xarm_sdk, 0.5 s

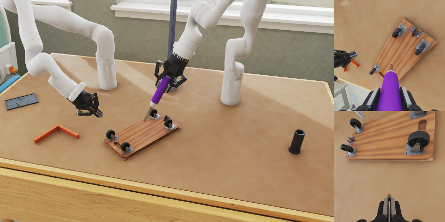R 412 -236 76, -21 57 -80, 81 -35 -46, 2. L 398 60 248, 17 -44 -88, 3 90 -44, 36. Camera 1430 303 868, -80 -18 -57, -22 98 0
right.set_servo_cartesian([412.1, -235.9, 75.9, -149.8, -22.9, 53.9])
right.set_gripper_position(18)
left.set_servo_cartesian([397.8, 60.0, 247.9, -153.3, 9.5, -177.4])
left.set_gripper_position(356)

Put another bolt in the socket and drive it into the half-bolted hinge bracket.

right.set_servo_cartesian([428.3, -139.8, 76.6, -160.0, -40.6, 80.4])
right.set_gripper_position(0)
left.set_servo_cartesian([397.8, 60.0, 248.7, -153.1, 9.5, -177.4])
left.set_gripper_position(266)
